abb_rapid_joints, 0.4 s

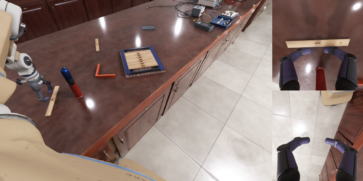R joints 136 37 -128 88 -84 34 51, 414 -366 298, 0 0 -100, 17 99 0, 39, tips 0 -28 130, 0 27 131. L joints 108 44 131 78 39 21 0, 226 665 38, 0 0 -100, 79 61 0, 30, tips 0 24 130, 0 -23 131. Torso joints 481. Base. Head 28 50. Camera 90 37 585, 56 30 -77, 47 -88 0
T_ROB_R: MoveAbsJ [136.2,37.4,-128.2,88.2,-83.7,34.2,50.6], vmax, fine, tool0;
T_ROB_R: g_MoveTo 38.6;
T_ROB_R: Set_thumb [0.0,-28.0,130.2];
T_ROB_R: Set_index [0.0,27.2,130.7];
T_ROB_L: MoveAbsJ [108.4,44.1,130.6,78.2,39.4,21.3,0.0], vmax, fine, tool0;
T_ROB_L: g_MoveTo 30.1;
T_ROB_L: Set_thumb [0.0,23.7,130.2];
T_ROB_L: Set_index [0.0,-23.0,130.7];
Set_torso [480.8];
Set_base [0.0,0.0,0.0];
Set_head [28.0,50.1];

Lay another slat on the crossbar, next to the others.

T_ROB_R: g_MoveTo 38.7;
T_ROB_R: Set_thumb [0.0,-28.2,130.2];
T_ROB_R: Set_index [0.0,27.2,130.6];
T_ROB_L: MoveAbsJ [103.0,45.7,135.5,75.3,38.3,19.4,0.7], vmax, fine, tool0;
T_ROB_L: g_MoveTo 29.8;
T_ROB_L: Set_thumb [0.0,23.6,130.2];
T_ROB_L: Set_index [0.0,-23.4,130.6];
